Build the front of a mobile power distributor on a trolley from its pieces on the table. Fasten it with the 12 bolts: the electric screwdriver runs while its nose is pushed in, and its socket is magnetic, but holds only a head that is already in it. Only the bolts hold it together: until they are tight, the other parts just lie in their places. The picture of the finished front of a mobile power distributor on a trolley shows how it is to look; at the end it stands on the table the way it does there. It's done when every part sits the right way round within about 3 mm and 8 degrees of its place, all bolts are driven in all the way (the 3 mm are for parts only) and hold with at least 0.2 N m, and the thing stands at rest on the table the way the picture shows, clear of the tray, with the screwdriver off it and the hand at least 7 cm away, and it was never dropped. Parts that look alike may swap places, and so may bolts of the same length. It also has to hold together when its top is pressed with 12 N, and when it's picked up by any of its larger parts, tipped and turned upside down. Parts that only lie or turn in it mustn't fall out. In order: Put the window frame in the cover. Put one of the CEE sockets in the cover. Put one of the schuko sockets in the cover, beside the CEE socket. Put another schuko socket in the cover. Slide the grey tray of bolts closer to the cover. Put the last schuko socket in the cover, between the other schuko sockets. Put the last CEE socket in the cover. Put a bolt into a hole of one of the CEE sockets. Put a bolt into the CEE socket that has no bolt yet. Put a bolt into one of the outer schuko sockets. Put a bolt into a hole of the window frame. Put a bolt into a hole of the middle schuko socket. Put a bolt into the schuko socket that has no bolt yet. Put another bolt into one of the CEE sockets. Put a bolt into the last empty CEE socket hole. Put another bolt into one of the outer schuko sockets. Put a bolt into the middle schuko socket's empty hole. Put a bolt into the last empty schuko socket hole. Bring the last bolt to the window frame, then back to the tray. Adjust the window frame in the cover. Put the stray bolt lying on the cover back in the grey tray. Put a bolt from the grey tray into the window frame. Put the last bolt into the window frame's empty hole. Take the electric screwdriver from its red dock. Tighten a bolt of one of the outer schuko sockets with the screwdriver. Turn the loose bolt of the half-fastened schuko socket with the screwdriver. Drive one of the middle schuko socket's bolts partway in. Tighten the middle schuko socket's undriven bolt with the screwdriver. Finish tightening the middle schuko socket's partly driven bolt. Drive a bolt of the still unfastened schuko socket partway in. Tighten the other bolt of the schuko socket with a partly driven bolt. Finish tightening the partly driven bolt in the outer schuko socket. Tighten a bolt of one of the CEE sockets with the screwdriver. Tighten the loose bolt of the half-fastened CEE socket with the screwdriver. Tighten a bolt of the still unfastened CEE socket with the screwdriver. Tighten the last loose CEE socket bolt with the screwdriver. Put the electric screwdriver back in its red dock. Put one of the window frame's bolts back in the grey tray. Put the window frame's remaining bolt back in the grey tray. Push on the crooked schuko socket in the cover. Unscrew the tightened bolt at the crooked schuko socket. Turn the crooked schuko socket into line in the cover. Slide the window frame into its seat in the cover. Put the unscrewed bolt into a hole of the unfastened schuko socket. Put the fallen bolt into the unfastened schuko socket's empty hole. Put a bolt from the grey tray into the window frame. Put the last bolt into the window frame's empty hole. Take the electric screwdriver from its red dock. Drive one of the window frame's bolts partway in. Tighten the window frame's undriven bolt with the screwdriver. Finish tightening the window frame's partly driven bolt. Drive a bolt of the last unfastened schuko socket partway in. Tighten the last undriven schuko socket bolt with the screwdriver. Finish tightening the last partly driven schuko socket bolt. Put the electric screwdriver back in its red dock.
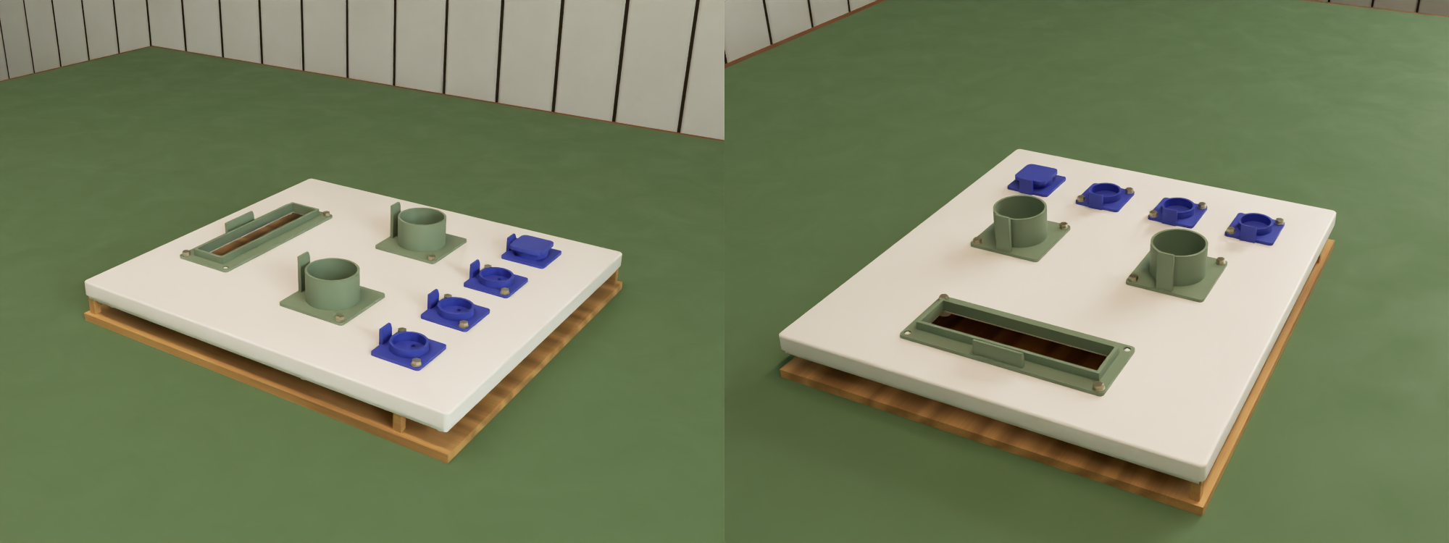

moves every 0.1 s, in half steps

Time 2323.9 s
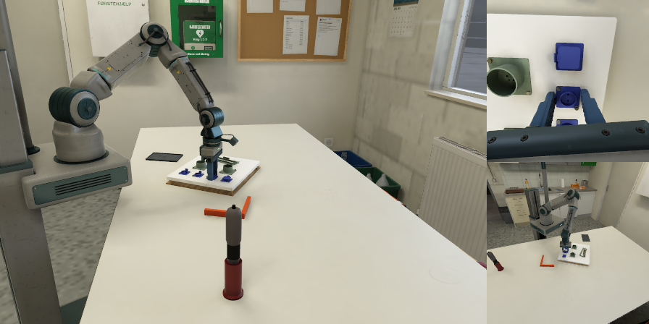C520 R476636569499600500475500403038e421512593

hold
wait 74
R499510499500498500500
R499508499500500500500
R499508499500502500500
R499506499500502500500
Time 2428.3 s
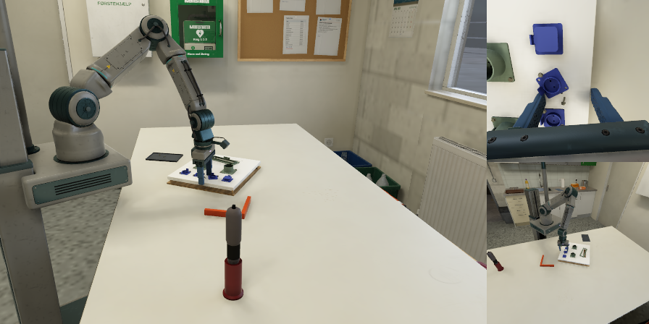C520 R469637566501600507472507404068e423507588

hold
hold
hold
hold
hold
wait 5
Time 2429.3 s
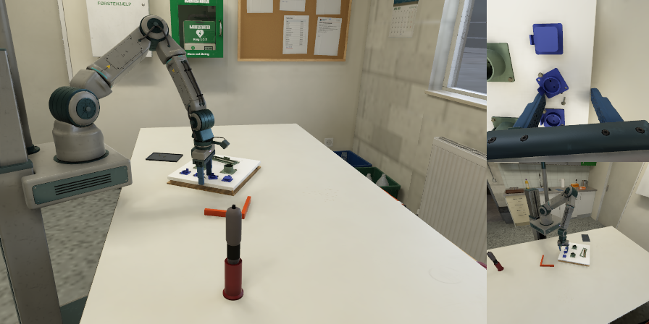C520 R469637566501600507472507404068e423507588

hold
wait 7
R501500501503502500514
R501500501503502500508
hold
hold
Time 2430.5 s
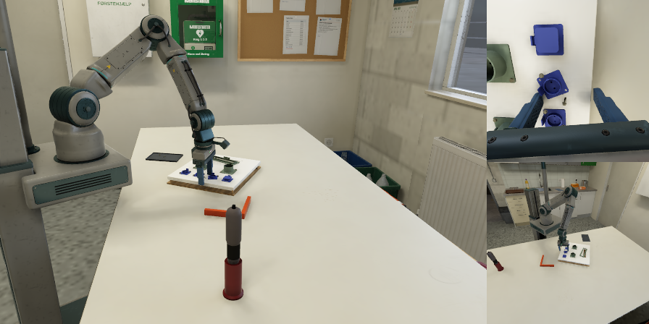C520 R470637566501600508471508405076e423507587

R500500500500500500508
hold
hold
R500498500
R499496499
R499490499
